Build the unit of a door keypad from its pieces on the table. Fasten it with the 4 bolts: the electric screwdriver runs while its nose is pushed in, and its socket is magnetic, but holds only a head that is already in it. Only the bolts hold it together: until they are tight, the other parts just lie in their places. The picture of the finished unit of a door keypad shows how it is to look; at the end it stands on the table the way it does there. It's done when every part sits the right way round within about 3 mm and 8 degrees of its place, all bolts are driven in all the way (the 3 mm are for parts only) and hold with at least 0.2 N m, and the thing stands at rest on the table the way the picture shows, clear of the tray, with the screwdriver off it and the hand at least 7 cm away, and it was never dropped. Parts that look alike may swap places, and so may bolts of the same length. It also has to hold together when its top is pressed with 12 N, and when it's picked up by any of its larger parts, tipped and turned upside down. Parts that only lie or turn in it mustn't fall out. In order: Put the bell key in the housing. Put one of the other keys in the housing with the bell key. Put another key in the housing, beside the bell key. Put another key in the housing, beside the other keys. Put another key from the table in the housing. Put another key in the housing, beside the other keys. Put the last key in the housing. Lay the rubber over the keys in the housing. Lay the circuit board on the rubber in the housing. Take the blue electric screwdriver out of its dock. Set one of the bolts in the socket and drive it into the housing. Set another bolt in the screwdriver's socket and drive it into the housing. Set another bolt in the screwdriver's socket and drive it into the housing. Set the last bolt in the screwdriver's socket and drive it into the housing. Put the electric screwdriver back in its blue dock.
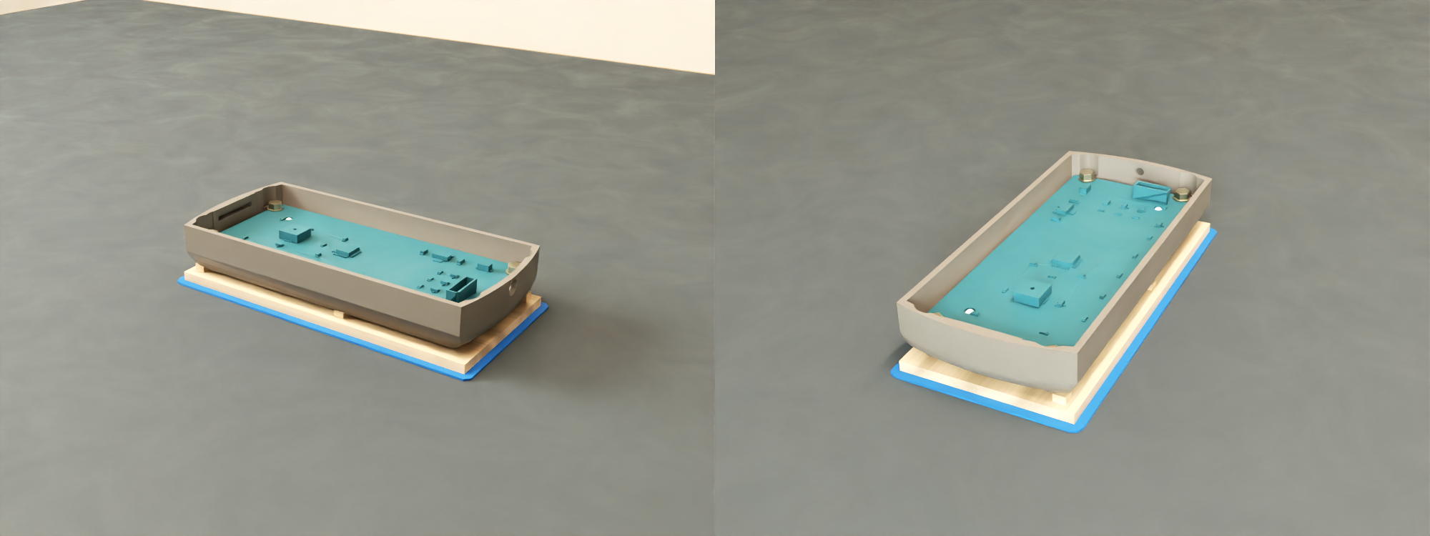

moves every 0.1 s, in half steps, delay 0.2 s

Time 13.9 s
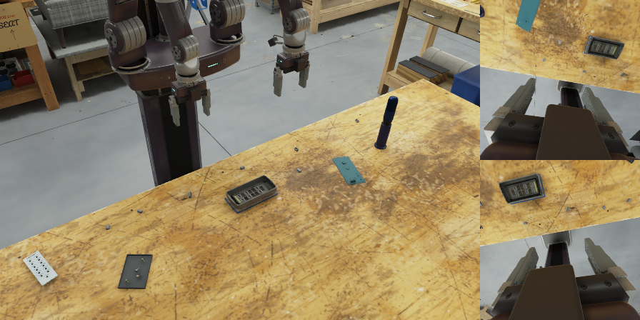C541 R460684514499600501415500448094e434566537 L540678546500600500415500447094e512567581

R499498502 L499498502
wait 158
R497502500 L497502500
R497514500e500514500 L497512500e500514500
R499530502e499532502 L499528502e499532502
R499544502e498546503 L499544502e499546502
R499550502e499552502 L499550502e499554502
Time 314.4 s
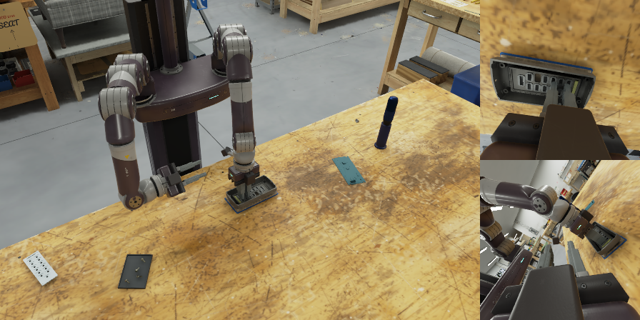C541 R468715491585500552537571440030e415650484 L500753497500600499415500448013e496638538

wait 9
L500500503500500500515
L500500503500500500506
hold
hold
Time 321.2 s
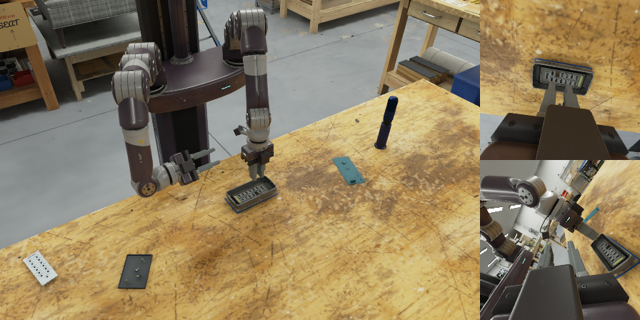C541 R479702492585500552537571440030e426638485 L511731498500600499415500448019e506620542

hold
hold
hold
hold
hold
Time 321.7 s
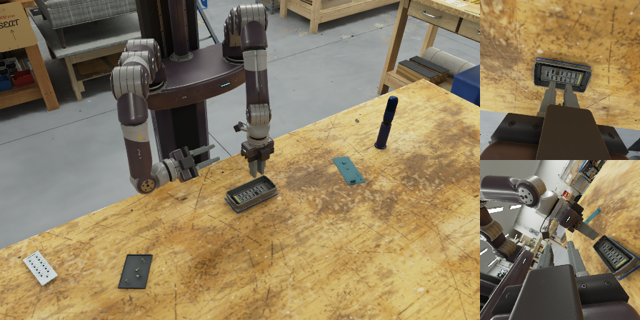C541 R479700492585500552537571440030e426635485 L511728498500600499415500448019e506616542

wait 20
L507494507500502500500
L519482521500506500500
L535476537500508500500
L552482552500510500500
L564490565500510500507
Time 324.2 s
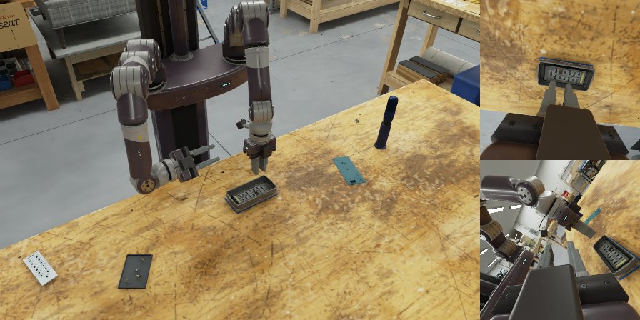C541 R479700491585500552537571440030e426635485 L514726501500600499413500450019e507614543

L572496574500508500500
L574500578501506498500
L577502578501506498500
L577504575501506498500
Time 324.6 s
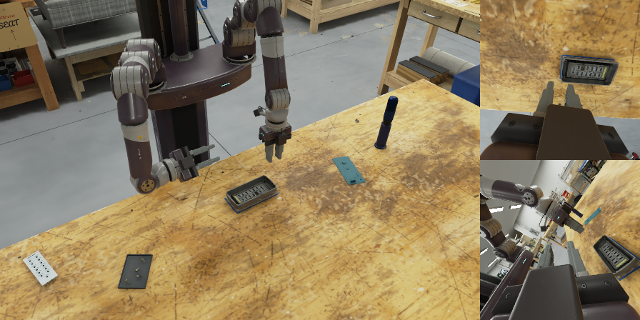C541 R479700492585500552537571440030e426635485 L528724515500600499410499456026e516608549

L577508575503506500500
L576510576
L576510576501504498500
L577512578501506498500
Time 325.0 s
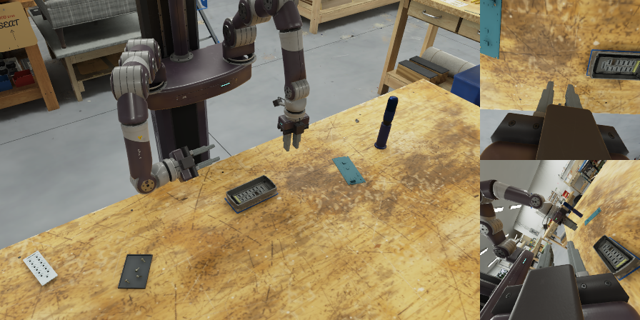C541 R479700492585500552537571440030e426635485 L542726529500600499409499459026e528606556

L577512575501506498500
L575514574501504498500
L576514572501504498500
L576514572501504498500
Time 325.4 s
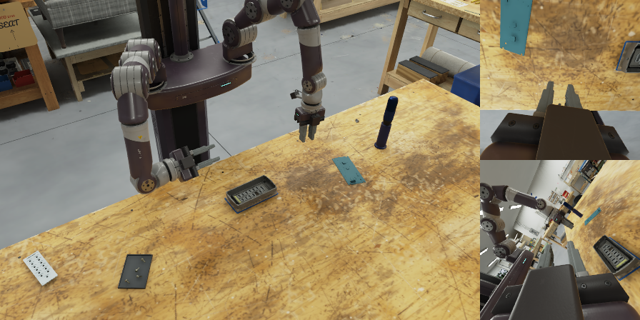C541 R479700492585500552537571440030e426635485 L560729546500600499407499463026e541606565

L574514575501504498500
L572516574501506498500
L570518575501506498500
L572516574501504498500
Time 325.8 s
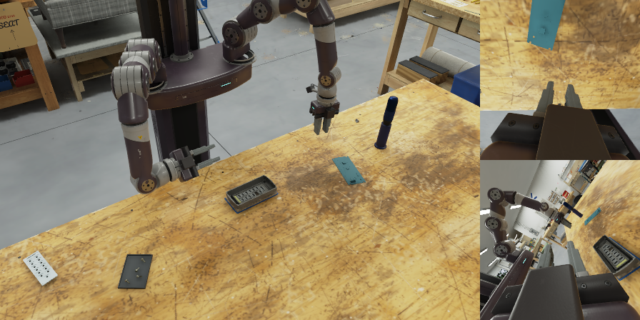C541 R479700492585500552537571440030e426635485 L576732562499600499406499466026e553610575

L572516574501504498500
L572518574501504498500
L571522576501506498500
L571524573501506498500
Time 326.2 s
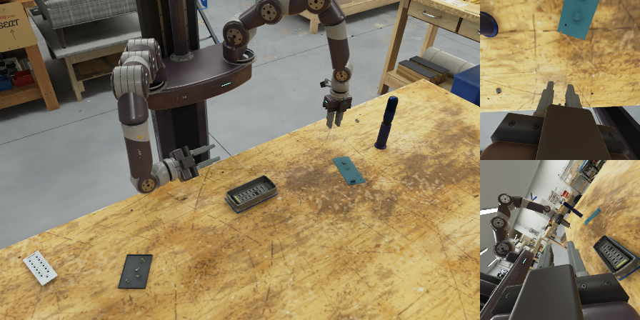C541 R479700492585500552537571440030e426635485 L590735575499600499405499469026e562615587

L574524572500506497500
L575524571500506497500
L575528571501506498500
L573532570502506497500
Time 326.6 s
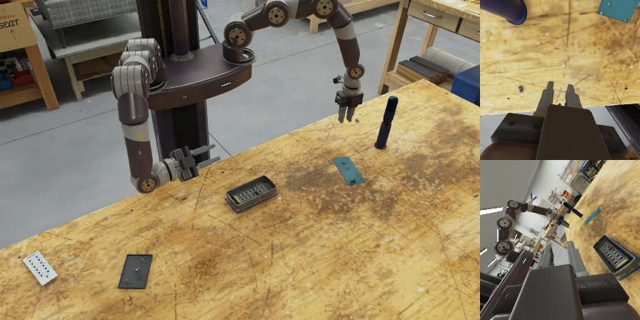C541 R479700492585500552537571440030e426635485 L607741593499600499403499474026e570623598

L567536565502508497500
L556536555501510498500
L539532538501508498500
L519524521501506498500
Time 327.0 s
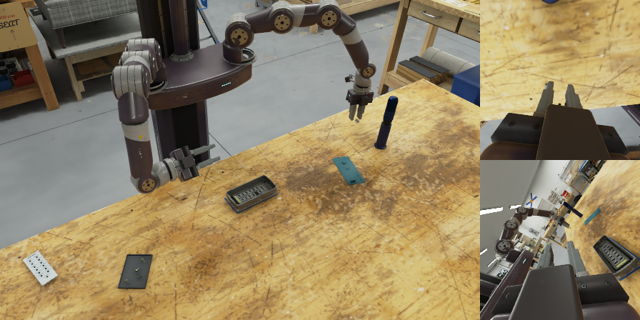C541 R479700492585500552536571440030e426635485 L622749607499600499402499480026e576637608

hold
hold
hold
hold
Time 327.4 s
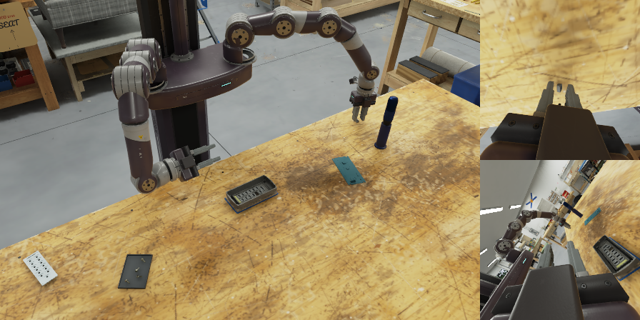C541 R479700492585500552536571440030e426635485 L626753611499600500401499483026e578646612

L499498502
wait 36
L499496502500498497500
L504492505500486497500
L509490509500474500500
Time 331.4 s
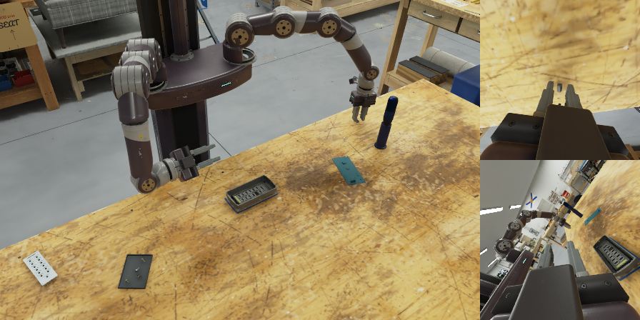C541 R479700492585500552537571440030e426635485 L626753611500600500401500483026e578646612

L509496509500474500500
L504506508501482498500
L502508504501490498500
L500506503
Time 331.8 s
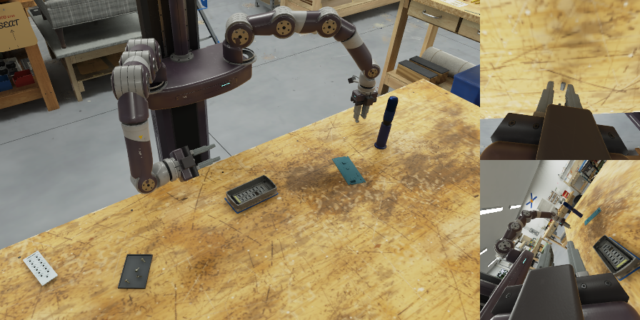C541 R479700492585500552537571440030e426635485 L628752612500600500405500469026e578646612

L503502502
L505500503
L507498505
L507496505
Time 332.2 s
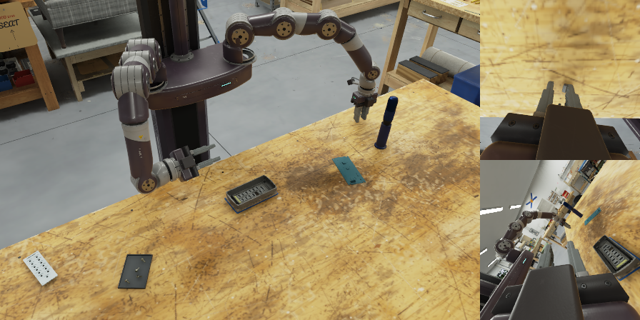C541 R479700492585500552537571440030e426635485 L628754613501600500406501465026e578648613

L505492503
L502490501
L490492493
L480494486
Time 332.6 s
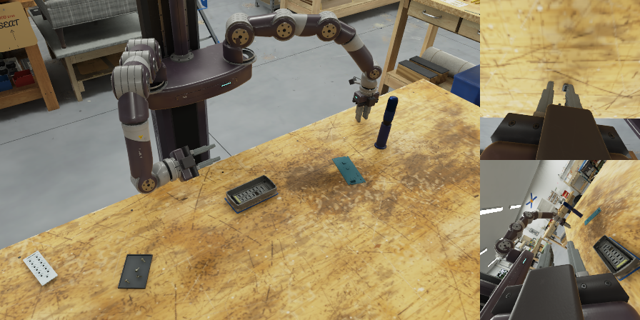C541 R479700492585500552537571440030e426635485 L630754614501600500406501465026e578650613

L485496490
L493496495
hold
hold
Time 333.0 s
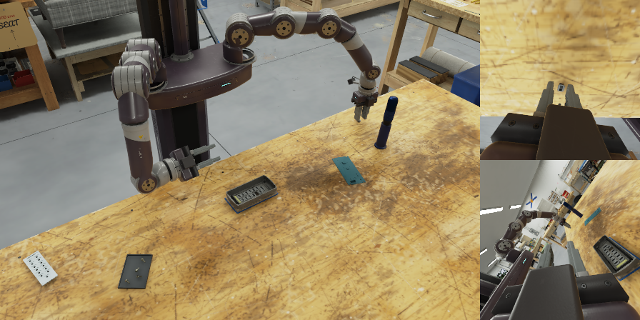C541 R479700492585500552537571440030e426635485 L629753612501600501406501465026e578647612

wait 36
L497498500500500500494
L497502500
L497510500500502500500
L497512500
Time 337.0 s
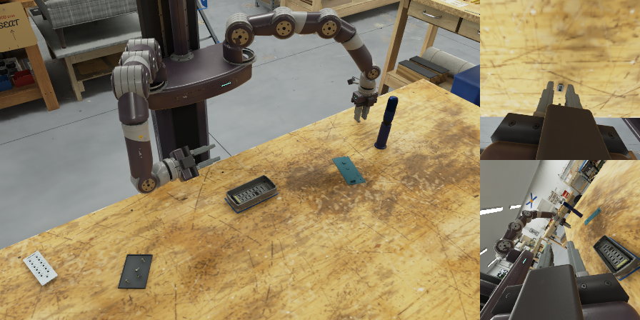C541 R479700492585500552537571440030e426635485 L628753612501600500406501465025e578647612

L497510500
hold
hold
L497498500
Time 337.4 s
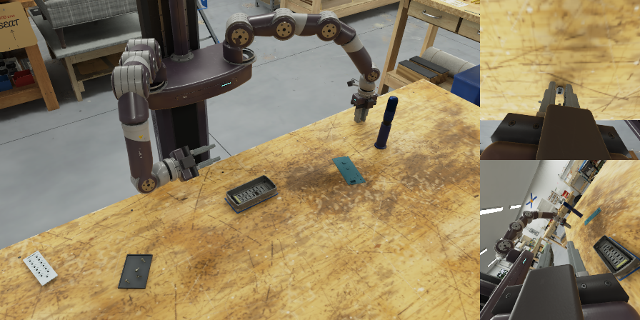C541 R479700492585500552537571440030e426635485 L628755612501600501406501466020e578649612

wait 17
L497498500
hold
hold
hold
hold
hold
hold
hold
hold
hold
hold
hold
hold
hold
L497498500498500499495
hold
hold
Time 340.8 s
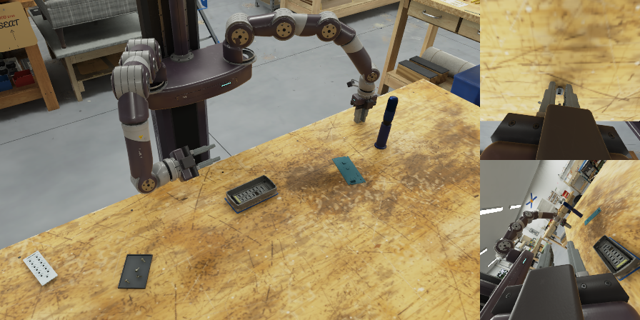C541 R479700492585500552537571440030e426635485 L628756612501600500406501466020e578649612

L498496499
L498496499500500500485
hold
hold
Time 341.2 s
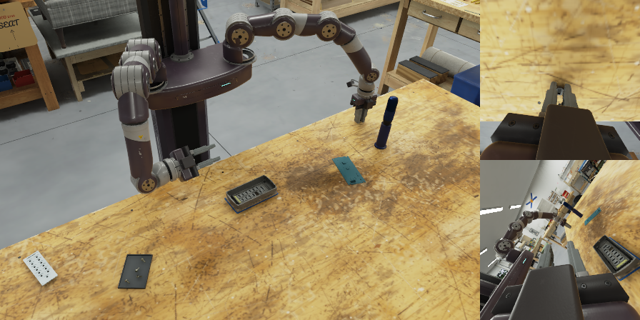C541 R479700492585500552537571440030e426635485 L628756611501600500406501466014e578649612

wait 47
L489486492
L476470478
L456462459
L438464443500500503500
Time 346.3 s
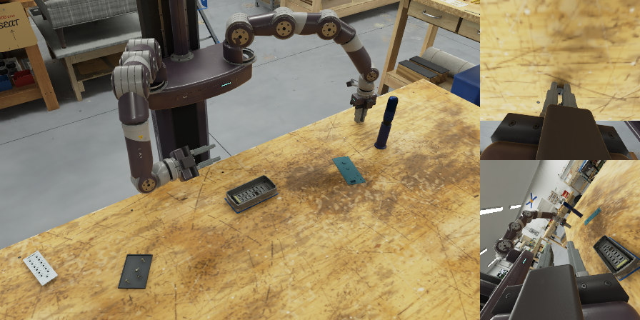C541 R479699492585500552537571440030e426635485 L627754610501600500406501466013e578648611

L429468434
L427472433
L427476433
L427476430
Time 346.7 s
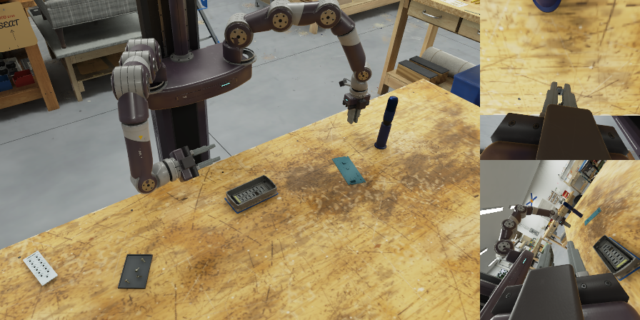C541 R479700492585500552537571440030e426635485 L614747598501600501406501466013e575634604

L425478429
L424478428
L425478426e470464442
L428476426
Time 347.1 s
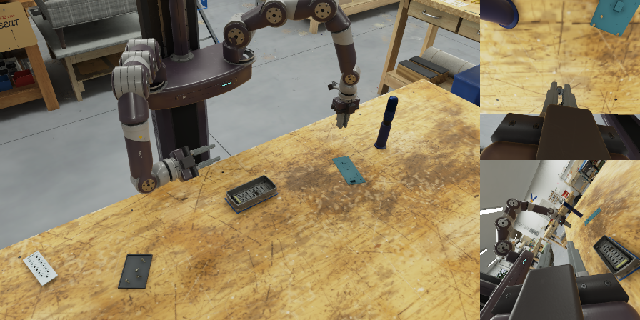C541 R479700492585500552537571440030e426635485 L599743583501600501406501466013e569624593

L429478427
L425484429
L425484429
L425484429
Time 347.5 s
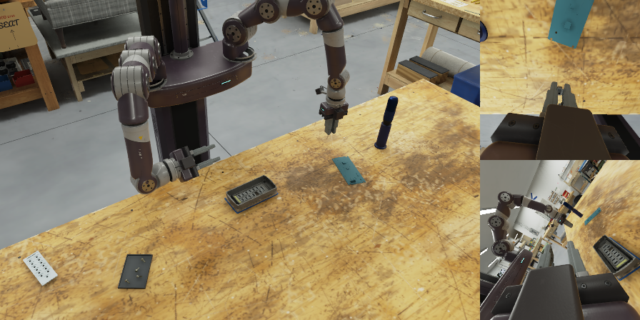C541 R479700492585500553537571440030e426635484 L584738567501600501406501466013e561617581

L426482428
L425482429
L427482430
L434486438
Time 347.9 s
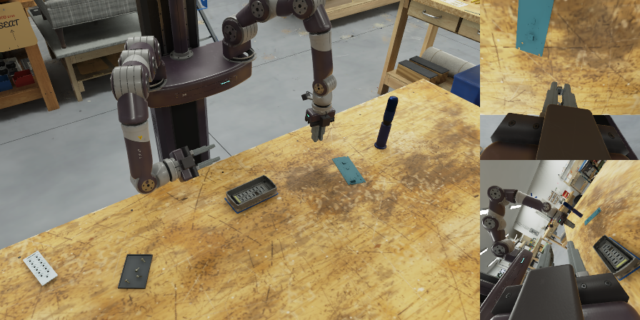C541 R479700492585500552537571440030e426635484 L568735551501600500406501466013e551613569

L447488450
L461490465
L477494481
hold
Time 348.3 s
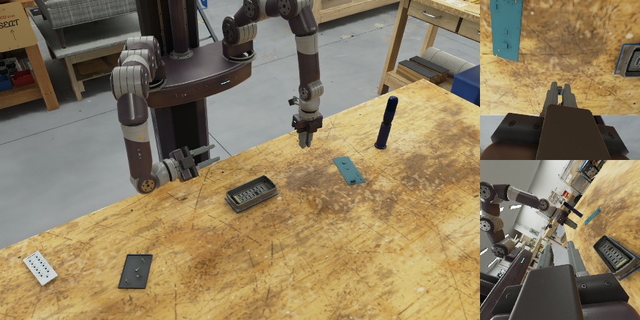C541 R479700492585500552537571440030e426635484 L557732540501600500406501466013e540610560

hold
hold
hold
hold
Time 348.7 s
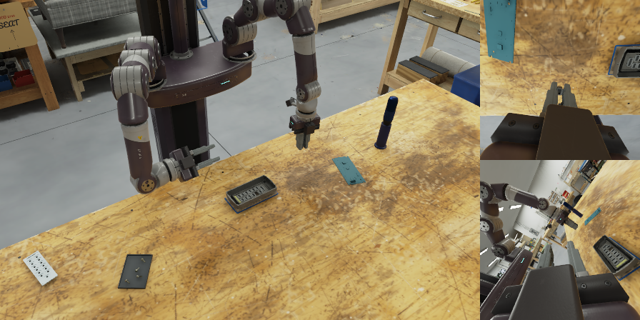C541 R479700492585500552537571440030e426635484 L554732537500600500406500466013e537610559

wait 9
L503488500498500499500
L506472495497500498500
L517468487493500490500
L531476478485502480500
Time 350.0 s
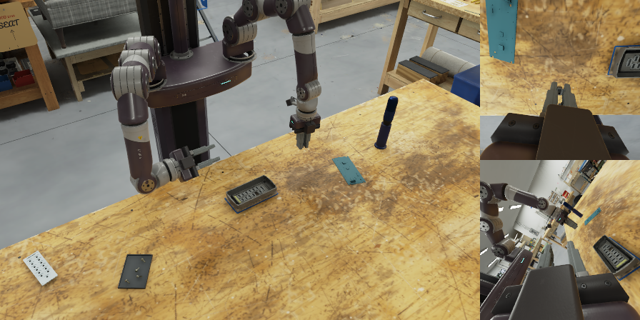C541 R479700492585500552537571440030e426635484 L554730537501600499406501466013e537609559

L539486466476502478500
L541490460470502481500
L539490459466504486500
L533488457464506489500
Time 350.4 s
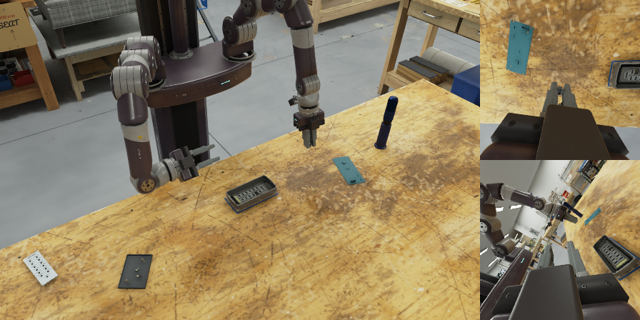C541 R479700492585500552537571440030e426635484 L561726531513598486406508466013e536606561

L517488456463506493500
L496490450462508498500
L475490450465510504500
L452490453469514512500
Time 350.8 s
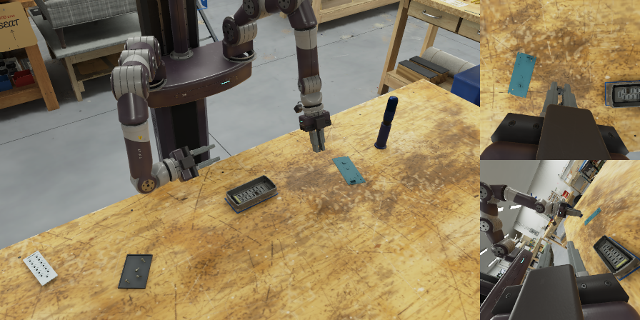C541 R479700492585500552537571440030e426635484 L566724521519590461405506468013e539606563

L443492459472516519500
L443492466474518523500
L439494476477520525500
L434494482480522525500
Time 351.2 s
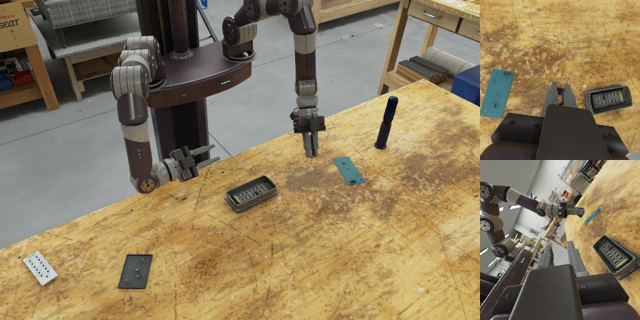C541 R479700492585500552537571440030e426635484 L558722512509582444403494476013e540609561

L433494487481524526500
L434492489485524528500
L435492495487524528500
L437492502487524528500
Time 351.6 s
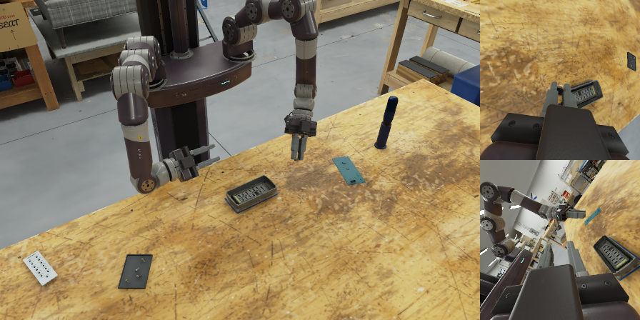C541 R479700492585500552537571440030e426635484 L545721507486572433404475493013e542612560

L438492507487524528500
L441492510487524528500
L445492512490524527500
L450492515490526527500
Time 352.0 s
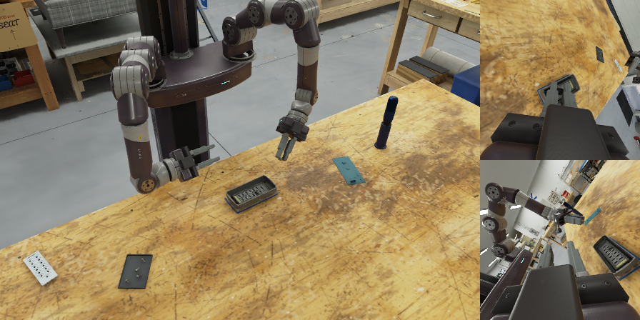C541 R479700492585500552537571440030e426635484 L530719507458559432412454514013e544617559

L455492515487526528500
L460490515487522528500
R510504503 L465490514487522528500
R526516504 L473490513485520528500
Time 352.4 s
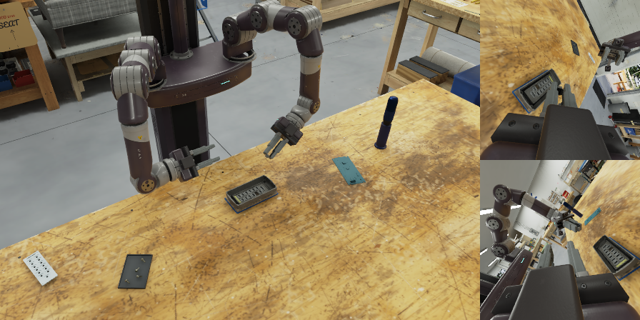C541 R479700492585500552537571440030e426635484 L519718509436544437427440533013e547624557

R548528505 L480490510483518530500
R570538506 L487490508483514530500
R576538510498500499540 L491490506481512530500
R573528515498502499540 L492490504479508529500
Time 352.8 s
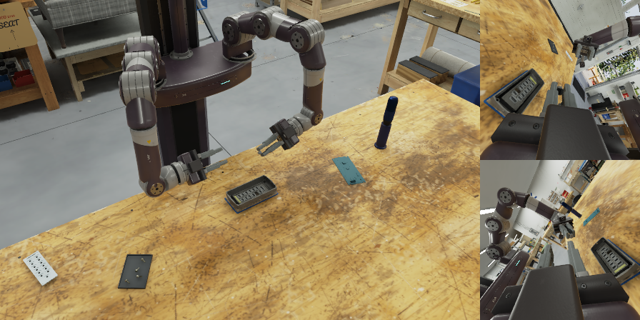C541 R484703492585500553537571440030e431638484 L514716511422525443444432547013e550635555

R564516521500502500540 L483492500484504523500
R555506530499502502524 L465494490
R550502533 L454496482498500503500
R548498532 L452496478
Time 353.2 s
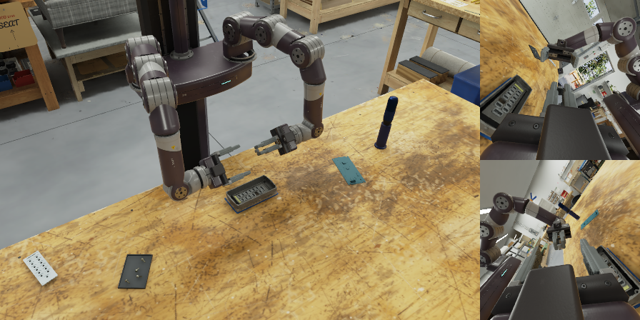C541 R502710496585500553537571440090e443645486 L511714511415500447463429560013e551647554

R549498531500500500500 L455498477
R550498533 L462498480
R544498531 L475498487
R537496527 L489498495
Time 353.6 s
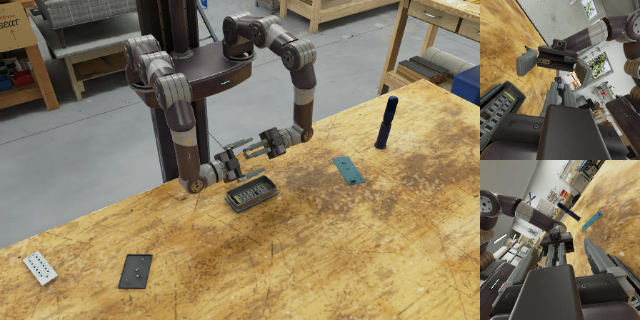C541 R513710502585500553537571440092e452644490 L501714506415500448463430561013e544647548

R524496517
R510498510
hold
hold
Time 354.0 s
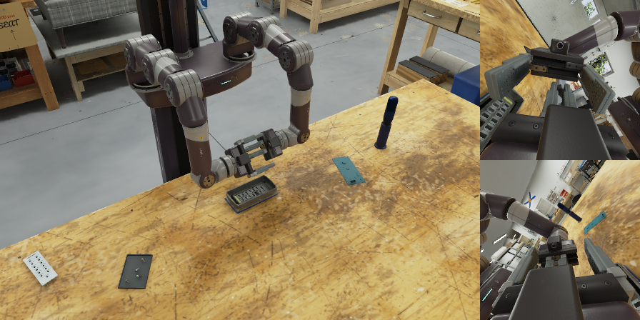C541 R520710507585501553537571440092e459644494 L499714505415500447463429560013e542647547

hold
hold
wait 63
R494498498 L504500505
R478498489 L521500515
